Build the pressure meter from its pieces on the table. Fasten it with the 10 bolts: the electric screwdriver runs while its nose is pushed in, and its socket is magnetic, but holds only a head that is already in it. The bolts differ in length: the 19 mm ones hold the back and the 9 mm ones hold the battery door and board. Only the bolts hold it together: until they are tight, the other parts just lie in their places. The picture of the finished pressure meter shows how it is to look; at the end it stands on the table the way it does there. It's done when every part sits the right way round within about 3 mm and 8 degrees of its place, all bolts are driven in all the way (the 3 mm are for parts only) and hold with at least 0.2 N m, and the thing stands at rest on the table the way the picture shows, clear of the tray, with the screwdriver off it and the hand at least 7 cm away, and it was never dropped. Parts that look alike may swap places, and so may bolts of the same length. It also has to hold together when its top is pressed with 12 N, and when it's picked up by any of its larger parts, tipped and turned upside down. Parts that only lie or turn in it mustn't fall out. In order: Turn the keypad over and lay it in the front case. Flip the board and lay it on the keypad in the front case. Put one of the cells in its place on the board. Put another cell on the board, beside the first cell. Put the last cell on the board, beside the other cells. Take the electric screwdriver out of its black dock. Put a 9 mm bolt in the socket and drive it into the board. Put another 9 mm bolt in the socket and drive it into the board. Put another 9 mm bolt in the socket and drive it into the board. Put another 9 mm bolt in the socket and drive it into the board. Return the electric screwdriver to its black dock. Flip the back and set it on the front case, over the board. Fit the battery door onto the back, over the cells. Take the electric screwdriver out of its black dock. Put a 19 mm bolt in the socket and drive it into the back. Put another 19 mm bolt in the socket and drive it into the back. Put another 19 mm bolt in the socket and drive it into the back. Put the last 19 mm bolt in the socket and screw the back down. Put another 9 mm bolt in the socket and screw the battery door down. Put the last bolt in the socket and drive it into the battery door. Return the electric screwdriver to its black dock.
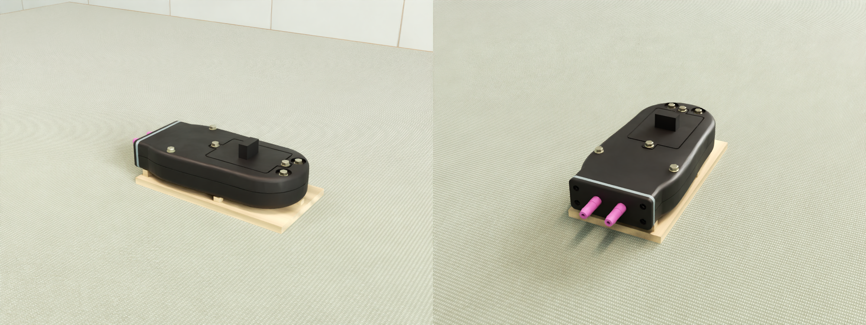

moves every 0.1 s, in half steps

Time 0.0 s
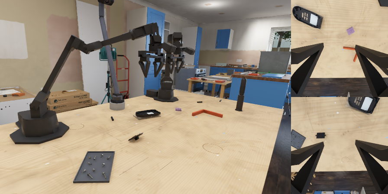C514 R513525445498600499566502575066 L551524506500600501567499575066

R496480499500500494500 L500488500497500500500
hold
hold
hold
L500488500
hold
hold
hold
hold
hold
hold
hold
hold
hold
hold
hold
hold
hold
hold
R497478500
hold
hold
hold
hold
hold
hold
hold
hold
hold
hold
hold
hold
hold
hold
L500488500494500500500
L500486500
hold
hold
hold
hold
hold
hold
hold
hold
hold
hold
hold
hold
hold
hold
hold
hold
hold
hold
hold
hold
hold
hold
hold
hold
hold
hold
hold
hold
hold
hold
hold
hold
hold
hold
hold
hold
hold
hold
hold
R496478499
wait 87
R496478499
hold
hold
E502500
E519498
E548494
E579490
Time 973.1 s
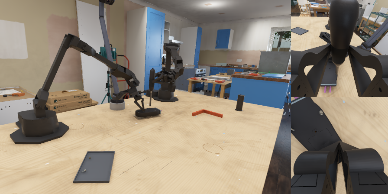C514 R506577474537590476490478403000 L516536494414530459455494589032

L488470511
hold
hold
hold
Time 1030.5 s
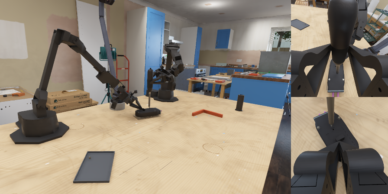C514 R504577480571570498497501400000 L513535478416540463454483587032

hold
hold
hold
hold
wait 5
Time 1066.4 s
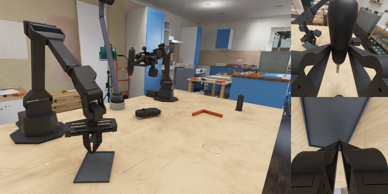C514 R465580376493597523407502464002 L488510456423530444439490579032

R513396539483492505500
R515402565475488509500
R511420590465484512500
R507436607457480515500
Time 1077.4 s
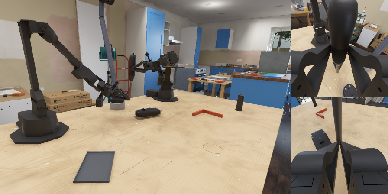C514 R488558459588547496493504400002 L488517460404528503502494600032

R502476490 L474436531487506498500
L480424534
R503476492503502495500 L483424532490504504500
hold
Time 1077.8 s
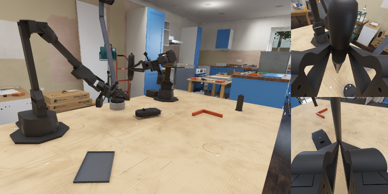C514 R488558459588547496494504400001 L487517461404529503502496600032

L485424532
hold
hold
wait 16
R504480496 L492438521
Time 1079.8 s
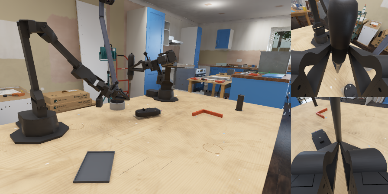C514 R488558459588547496494504400001 L487516461405530503502497600032

R506482500503500495515 L496450514493500504500
R505482503 L498452510
hold
hold
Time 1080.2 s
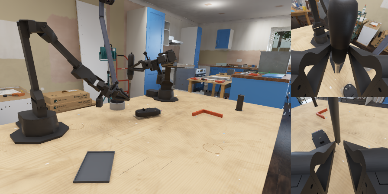C514 R488558459589546496494504400016 L487516461405530503502496600032

hold
L500456508491500505500
hold
hold
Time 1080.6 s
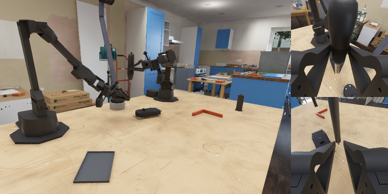C514 R488558459589546496494504400016 L487516461405530503502496600032

hold
hold
hold
hold
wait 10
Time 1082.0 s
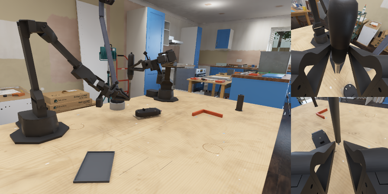C514 R488558459589546496494504400016 L487516461405529503502496600032

hold
hold
hold
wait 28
R503486503
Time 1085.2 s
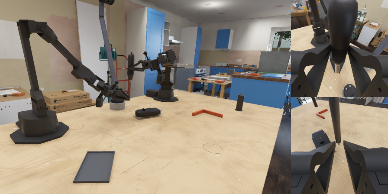C514 R488558459589546496494504400016 L487516461404529503502496600032

R487484501 L500456508
R469482501 L500456506493500504500
R452482497 L500450506
R448480498504502496484 L501444507
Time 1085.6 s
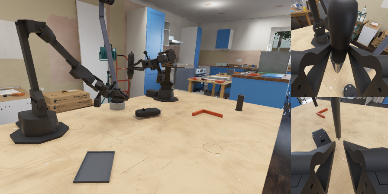C514 R486558459589546496494504400016 L487515461404529503502496600032

R466478498509508495500 L506436519493502504500
R489476499517514495500 L512422532490502504500
R513480491526528496500 L524412548489500502500
R528486483534542499500 L537396566486500502500
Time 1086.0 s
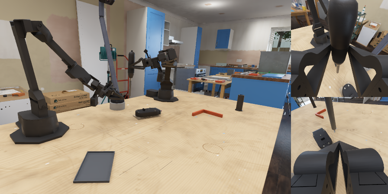C514 R481557459588547493488509401000 L488514462405530504503494600032

R541488477544556498500 L547382589481500503500
R545496473551568500500 L555386606481500503500
R546496470555574499500 L557402621
R544498471558578499500 L554420629
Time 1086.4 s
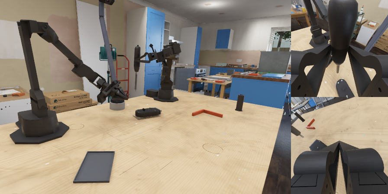C514 R486557455583551477457533416000 L495506473405530503502498600032

R538502474558580496500 L549440633490500504500
R535506476558580496500 L544458633491500502500
R530510479557580495500 L538470627494500503500
R528512483555580496500 L532478617
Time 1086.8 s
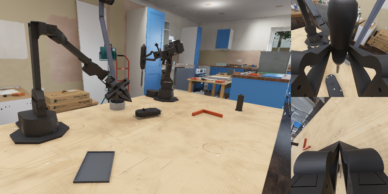C514 R491559450570560461429554454000 L502504490405530503502497600032

R523514487554582495500 L524480596
R522516494553582496500 L516478575493500504500
R518518500551582497500 L510474553
R517518504551580497500
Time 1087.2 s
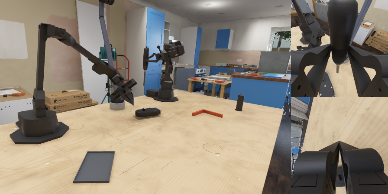C514 R493563449552571453421561505000 L505506501405530504502496600032

R516518509548580497500
R516518515547580498500 L499466520
R516518521545580500500
R516518526545580500500
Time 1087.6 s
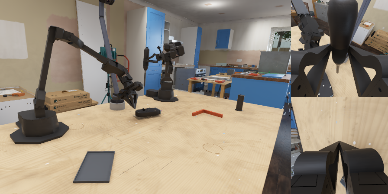C514 R495567450532583455433553552000 L506507502405530504502496600032

R517520531545582503500
R516520536545584505500
R519520542545584508500
R523520547543586510500
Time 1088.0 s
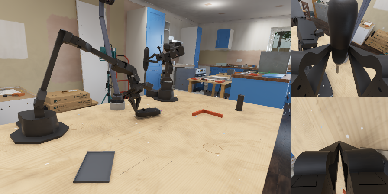C514 R496572455510593466464535586000 L506507502405530504502496600032

R525516552542584514500
R528514555542584517500 L498464515
R531508558541582519500 L494468505491494502500
R535504560543582521500 L488474492493488501500
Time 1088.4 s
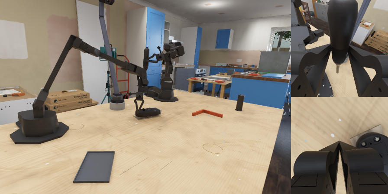C514 R499576463491599487505514599000 L506507502405530503502496600032

R538498560543578524500 L479492465499474499500
R541492560541576525500 L469514439504464496500
R545484559541572528500 L467534415509452495500
R548476557541570531500 L465550397510446493500
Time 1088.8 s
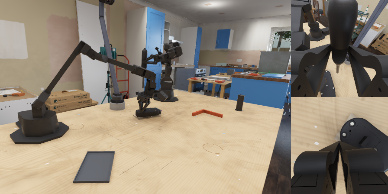C514 R504577472476596514545498589000 L502510493406533488485493599032

R549470555542566532500 L471566392513442494500
R551466551542562535500 L475572397513442494500
R551460543542556535500 L481572413512450495500
R552456534540552536500 L486568430510458496500
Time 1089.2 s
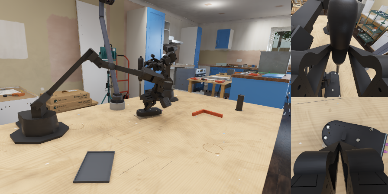C514 R511574480469585543574493567000 L499522477415539464456487589032

R548460524536542532500 L491558451507470499500
R542470517531534526500 L493544468503480500500
R532484512523524517500 L495528483
R524496508516516509500 L495516491
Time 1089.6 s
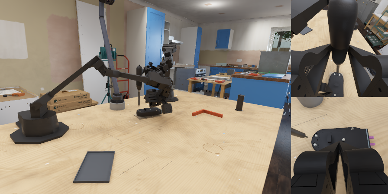C514 R517572483467570563587498549000 L498532470421542454445485582032

R514504506510510505500
R508508503507506502500
R507504502
R504502502
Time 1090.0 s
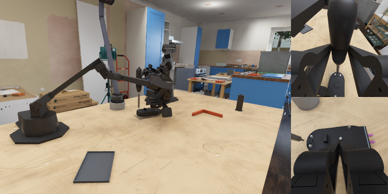C514 R518574484467567566589499545000 L498534470422542454444485582032

hold
R501498501501500499500
hold
hold
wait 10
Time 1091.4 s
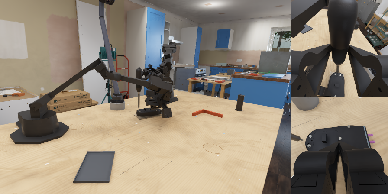C514 R518574484467566567589499545000 L498534470422542454444485582032

hold
hold
hold
hold
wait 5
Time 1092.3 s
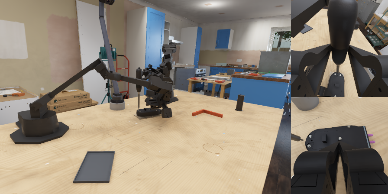C514 R518574484467566567589499545000 L498534470422542454444485582032

hold
hold
hold
L497484500
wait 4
